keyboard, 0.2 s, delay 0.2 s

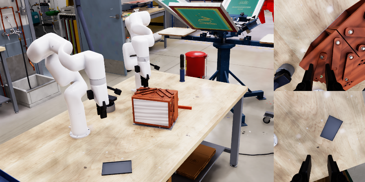R -210 617 1230, 0 100 0, 43 0 -90, 34. L 5 665 1702, 0 100 0, 40 0 -92, 25. Camera 907, -3 39 92, 100 7 0

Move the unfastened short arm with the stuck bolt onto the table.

L> a7 r1 s1 e7 x1
